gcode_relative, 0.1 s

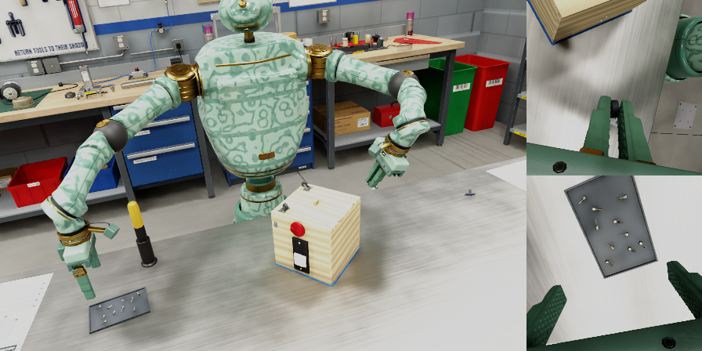R 533 -565 115, -1 -1 -100, 100 0 -1, 105. L 490 222 180, -34 -30 -89, -94 0 35, 10. Base. Camera 1349 -297 730, -87 20 -46, 27 96 -9

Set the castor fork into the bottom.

T2 G91 G1 X8.1 Y-15.5 Z5.5 A-2.3 B-2.9 C-7.1 S0.0
